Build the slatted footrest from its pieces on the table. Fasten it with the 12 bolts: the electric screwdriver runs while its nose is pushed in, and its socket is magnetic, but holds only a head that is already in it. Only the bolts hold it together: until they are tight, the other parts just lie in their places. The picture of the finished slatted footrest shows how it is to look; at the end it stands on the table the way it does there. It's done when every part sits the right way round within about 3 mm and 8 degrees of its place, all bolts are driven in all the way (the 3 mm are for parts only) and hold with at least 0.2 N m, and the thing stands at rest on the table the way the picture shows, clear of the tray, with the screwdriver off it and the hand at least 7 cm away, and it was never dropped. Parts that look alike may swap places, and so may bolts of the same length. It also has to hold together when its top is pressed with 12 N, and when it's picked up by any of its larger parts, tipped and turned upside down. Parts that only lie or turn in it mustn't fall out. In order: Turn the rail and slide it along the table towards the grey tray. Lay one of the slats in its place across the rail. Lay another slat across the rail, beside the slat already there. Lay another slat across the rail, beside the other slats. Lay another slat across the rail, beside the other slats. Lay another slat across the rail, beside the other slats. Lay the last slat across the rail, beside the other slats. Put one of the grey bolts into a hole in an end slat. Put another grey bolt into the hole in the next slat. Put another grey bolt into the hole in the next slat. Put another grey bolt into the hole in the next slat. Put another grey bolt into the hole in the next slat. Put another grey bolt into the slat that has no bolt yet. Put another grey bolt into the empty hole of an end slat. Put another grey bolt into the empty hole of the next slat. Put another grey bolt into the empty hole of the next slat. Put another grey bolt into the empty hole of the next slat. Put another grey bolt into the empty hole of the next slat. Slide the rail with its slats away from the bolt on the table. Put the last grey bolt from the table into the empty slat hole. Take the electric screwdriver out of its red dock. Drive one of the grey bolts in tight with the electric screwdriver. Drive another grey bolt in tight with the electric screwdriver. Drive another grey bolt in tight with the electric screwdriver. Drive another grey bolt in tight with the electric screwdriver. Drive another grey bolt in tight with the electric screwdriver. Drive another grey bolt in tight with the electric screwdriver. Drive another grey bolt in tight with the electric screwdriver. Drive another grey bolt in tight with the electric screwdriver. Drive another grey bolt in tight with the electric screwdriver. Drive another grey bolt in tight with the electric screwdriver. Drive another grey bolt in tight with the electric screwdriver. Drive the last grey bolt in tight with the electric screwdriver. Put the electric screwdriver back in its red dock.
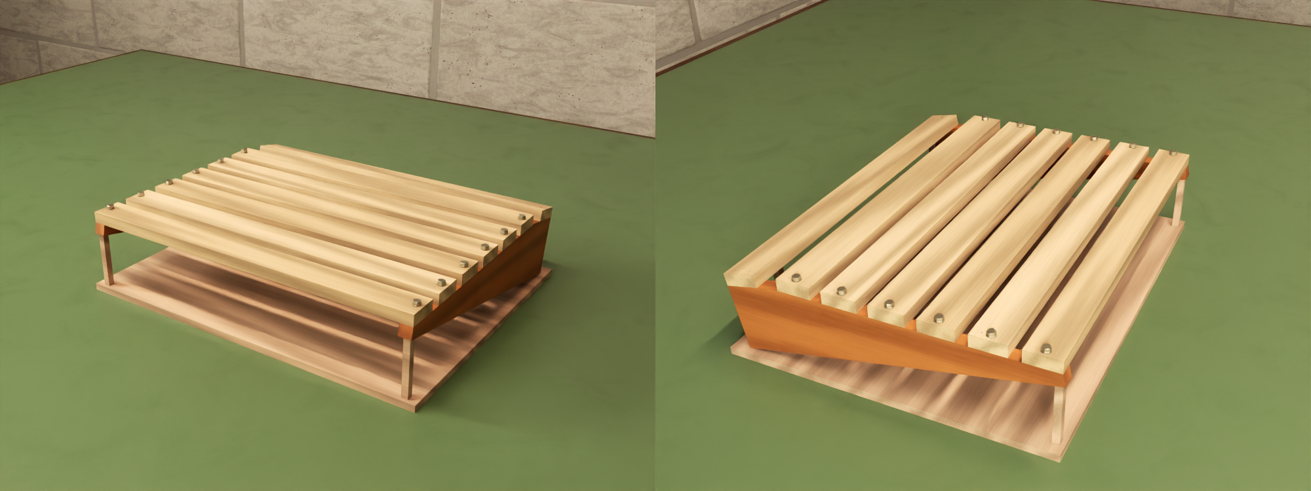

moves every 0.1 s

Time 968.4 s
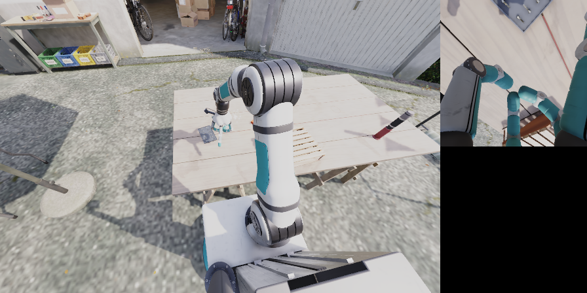C555 R500669394501600499598499519013t500485632i613463629m509512633r492511633l387463629e524547315 E489555

R448498507500491501500
R450499506500491501500
R455499505500492501500
R463499504500494500500
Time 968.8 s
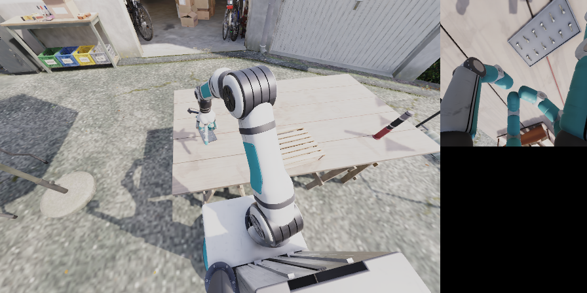C555 R479669397501600499595500531013t500485632i613463629m509512633r492511633l387463629e515552319 E489555

R474499503501495501500
R484499501501497501500
R493498500
hold
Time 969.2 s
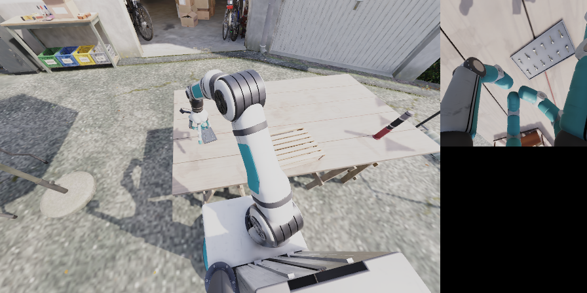C555 R470669399501600500593499536013t500485632i613463629m509512633r492511633l387463629e511555320 E489555

hold
hold
hold
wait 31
R501501501
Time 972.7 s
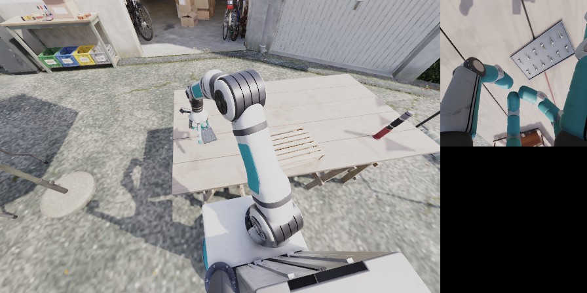C555 R470668399500600500593500536013t500485632i613463629m509512633r492511633l387463629e511554320 E489555

R502505503
R502511506500499500500
R502518509
R503526513
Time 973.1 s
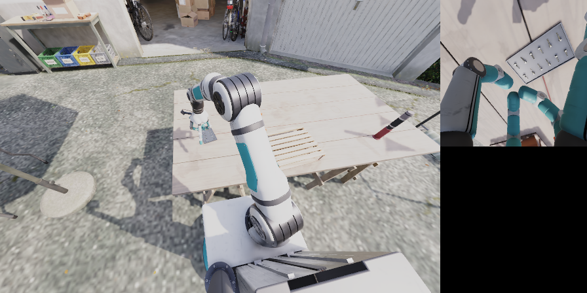C555 R471675402500600500593500537013t500485632i613463629m509512633r492511633l387463629e510558323 E489555

R505532516
R505534517500499500500
R504530515
R503523512
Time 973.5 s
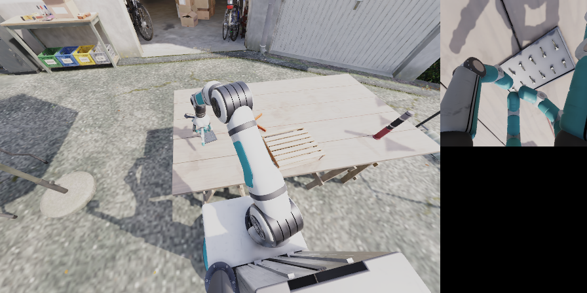C555 R472688409501600499593500537013t500485632i613463629m509512633r492511633l387463629e508568331 E489555

R502515508
R502508505
hold
R501499500
hold
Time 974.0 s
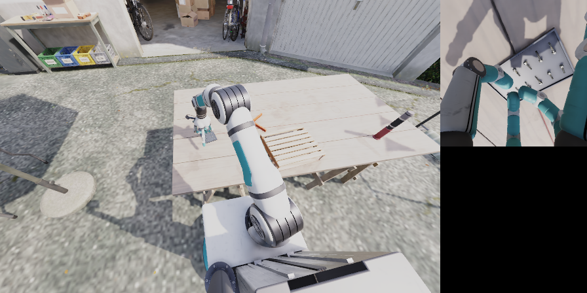C555 R473692411501600499593500537013t500485632i613463629m509512633r492511633l387463629e508572334 E489555

hold
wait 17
R501500500t500499500m501501500r499502500
R500505504500498500500t500498500m501502500
R500511509500497501500r499502500
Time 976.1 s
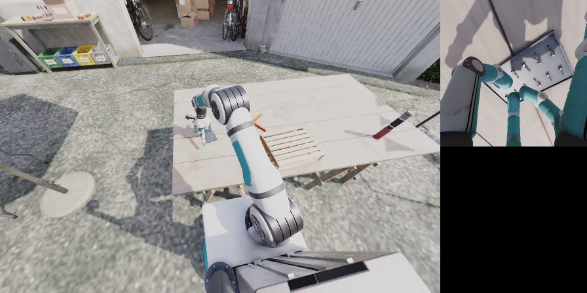C555 R472693412501600499592500539016t500484632i613463629m509513633r491513633l387463629e507573335 E489555

R499518512500496501500
R499520514500496500500
R500517510
R501511504501499500500
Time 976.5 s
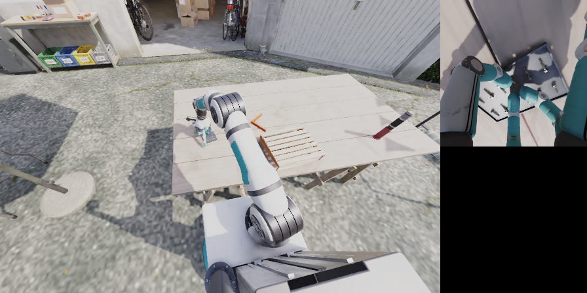C555 R472701417501600499590500543018t500483632i613463629m510514633r490514633l387463629e506582339 E489555

R501504500
hold
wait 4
R501500499
R501502499
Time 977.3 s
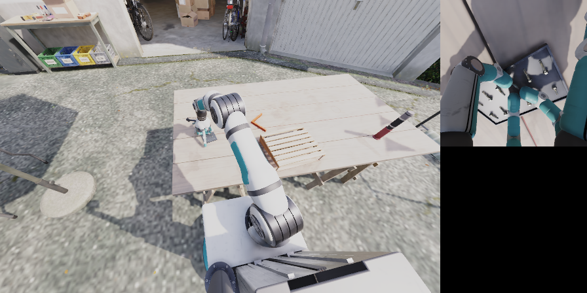C555 R472702417500600500590500543018t500483632i613463629m510514633r490514633l387463629e506583339 E489555

R500504499
R500504500
R500503500
hold
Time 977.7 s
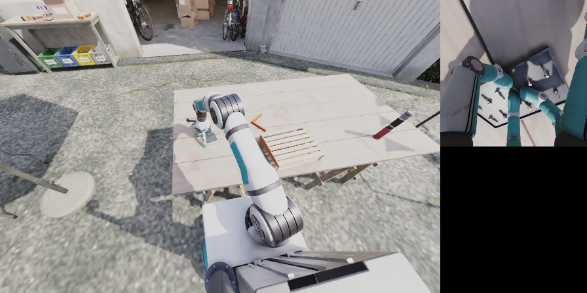C555 R471704418500600500590500543017t500484631i613463629m510514633r490514633l387463629e506584340 E489555

Rt500501502m499498500r502497500
R500502499t500503502m498496500r502496500
Rt500499502m500499500r500499500
Rt500501500i499500501m499498499r501498499l501500502
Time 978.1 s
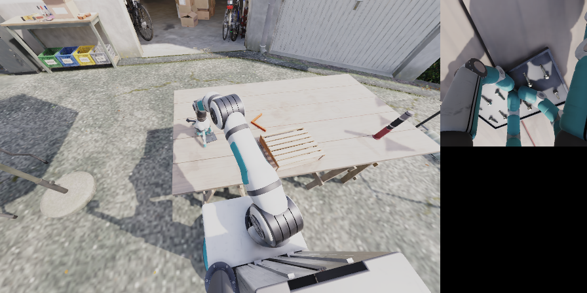C555 R471704418500600500590500543011t500487631i613463629m508511632r492511632l387463629e506584340 E489555

Rt500502499i494502505m497496498r503497498l504501503
Rt500504498m497496497r503496497l506502505
R501502499i494502505l506502505
Rt500500501i494502505m499499500r501499500l506502505
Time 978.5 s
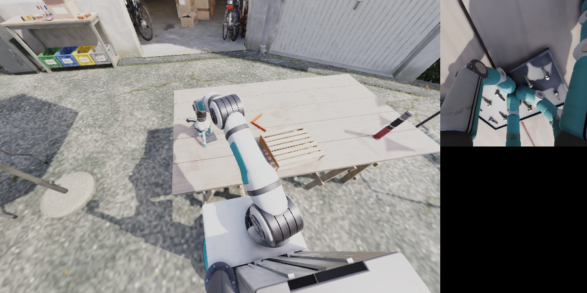C555 R471704418500600500590500543005t500490629i607465634m507508630r493508630l392465633e506585340 E489555

Ri494502505m498500500l505502504
Ri494502505l505502504
R501500498r502500500l505502504
R501497498t500500501i496501503
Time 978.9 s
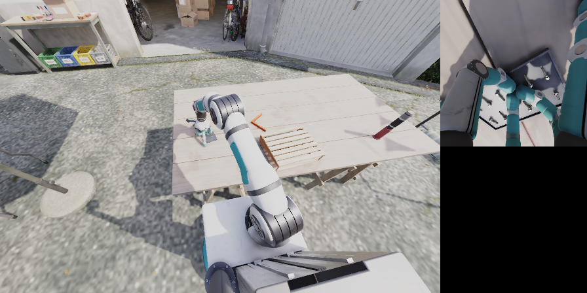C555 R471704418500600500590500543005t500490630i606466636m507508631r493508631l395466636e506584340 E489555

R501493498i498501502m498499499r502499499l505502504
R501488499m498499499
R501486499
R501487499500499500500i501499499
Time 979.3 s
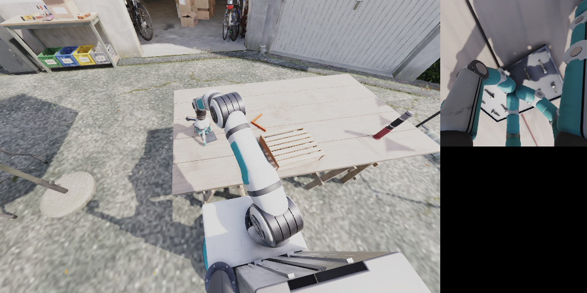C555 R471700417500600500590500543005t500490631i604467637m507508631r493508631l400468639e506582339 E489555

R501488499500496500500
R501487499500489499500
R501488499500479497500
R500492499501468496500
